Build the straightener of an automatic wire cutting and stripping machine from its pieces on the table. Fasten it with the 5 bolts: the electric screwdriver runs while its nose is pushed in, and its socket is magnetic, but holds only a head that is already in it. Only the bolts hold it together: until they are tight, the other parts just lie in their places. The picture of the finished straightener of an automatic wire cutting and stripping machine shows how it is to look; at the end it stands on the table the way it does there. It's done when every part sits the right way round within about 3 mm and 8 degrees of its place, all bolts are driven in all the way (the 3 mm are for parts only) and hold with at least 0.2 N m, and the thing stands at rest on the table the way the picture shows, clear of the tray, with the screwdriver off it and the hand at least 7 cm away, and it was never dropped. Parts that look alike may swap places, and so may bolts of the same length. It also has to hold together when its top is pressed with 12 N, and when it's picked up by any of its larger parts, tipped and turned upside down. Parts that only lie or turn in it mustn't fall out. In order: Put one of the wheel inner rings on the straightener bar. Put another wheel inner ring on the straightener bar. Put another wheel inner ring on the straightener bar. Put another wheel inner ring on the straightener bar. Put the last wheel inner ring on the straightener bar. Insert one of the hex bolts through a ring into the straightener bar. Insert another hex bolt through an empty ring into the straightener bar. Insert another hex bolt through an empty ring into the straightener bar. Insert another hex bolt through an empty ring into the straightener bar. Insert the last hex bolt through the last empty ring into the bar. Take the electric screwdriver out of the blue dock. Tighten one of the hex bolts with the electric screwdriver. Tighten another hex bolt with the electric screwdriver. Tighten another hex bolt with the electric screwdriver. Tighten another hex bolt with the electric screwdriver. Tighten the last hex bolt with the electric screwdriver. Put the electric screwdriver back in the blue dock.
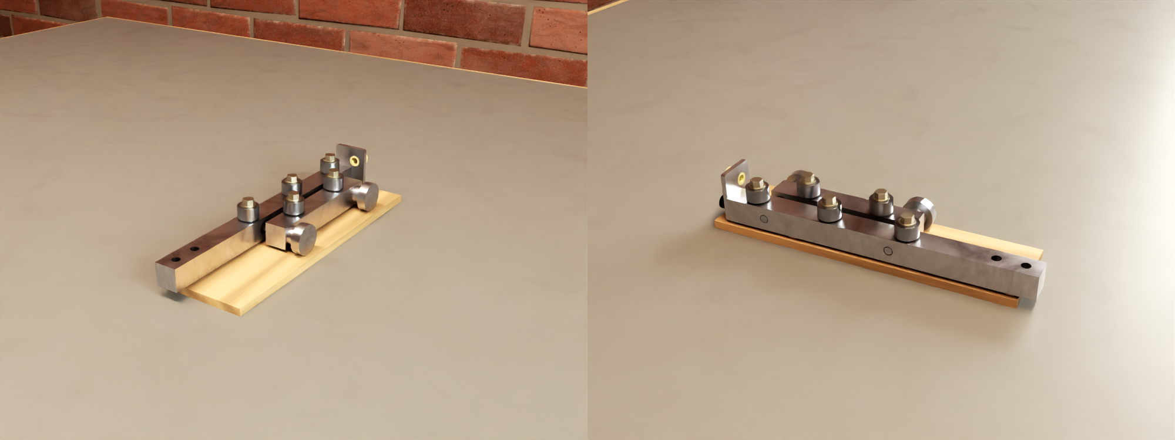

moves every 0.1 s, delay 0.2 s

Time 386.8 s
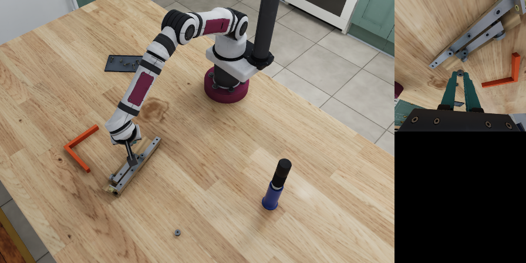C554 R444719398489589544403500475016

R503507470499499500500
R502508481
R501508490
R499508497499500500500
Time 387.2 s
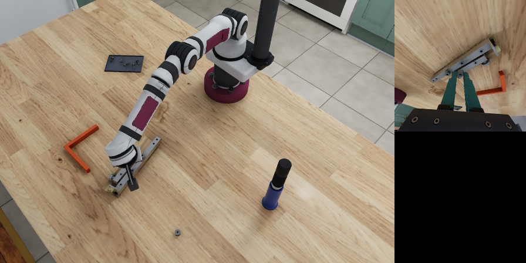C554 R446722383489590543403500475016

R499507500
R500504500
hold
hold
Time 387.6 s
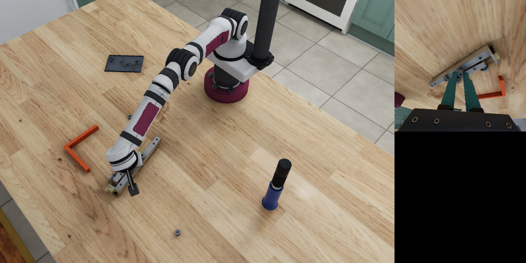C554 R446725382489590542403500475016

R500500500
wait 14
R500502499
R500504499
R500504500
hold
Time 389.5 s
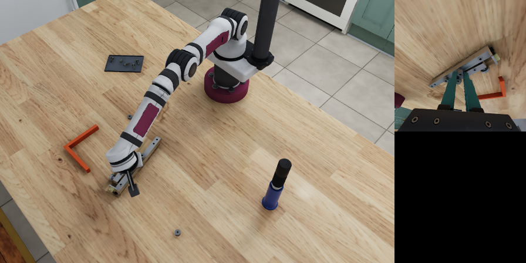C554 R446726381489590542403500475016

R500502500
R500501500500500500514
R500501500500500500509
hold
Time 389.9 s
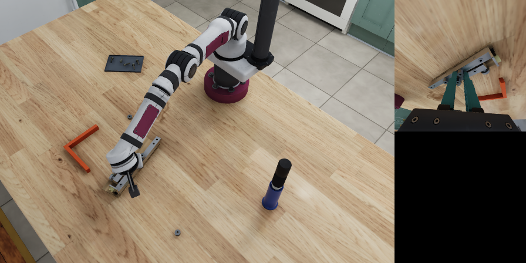C554 R446726381489590542403500475016

hold
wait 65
R500497500
R500492500
R504487494498501500500
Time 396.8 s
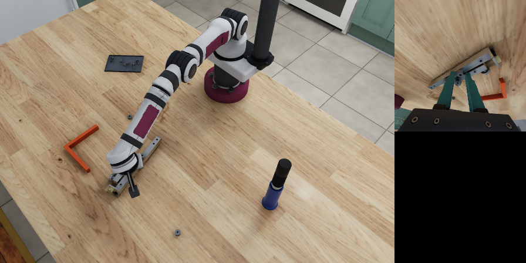C554 R446727381489590542403500475025

R510485485495503500500
R519487473491505499500
R528490462487507499500
R533494456485508499500
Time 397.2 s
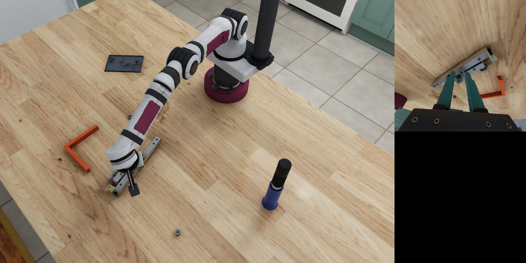C554 R448722378490591539403499477025

R535498454484509499500
R535500454483509499500
R534502454483509499500
R533505454483509498500
